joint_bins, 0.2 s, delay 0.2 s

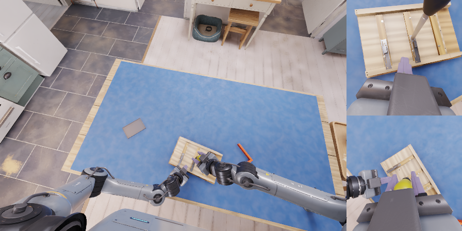R joints 48 57 -104 127 -18 -40 64, 289 -108 177, 28 42 -87, 84 -54 1, 37. L joints 9 18 -96 91 38 -49 30, 222 -64 39, 49 -31 -82, -53 -85 0, 0. Torso joints 744. Base. Camera 215 12 931, 35 8 -93, 21 -98 0

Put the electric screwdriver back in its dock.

128 128 128 128 128 128 128 0 128 128 128 128 128 128 128 0 128 128 128 128
